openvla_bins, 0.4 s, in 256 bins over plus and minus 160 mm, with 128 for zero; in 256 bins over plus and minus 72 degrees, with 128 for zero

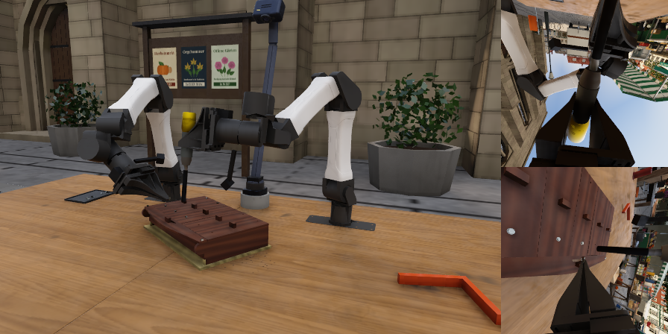R -220 76 921, 70 68 -22, 59 -72 -35, 2. L -160 -57 889, -94 -14 31, -33 10 -94, 29. Camera 368, 1 -98 -19

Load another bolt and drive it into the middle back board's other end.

113 128 130 149 154 121 0 128 128 128 128 128 128 83
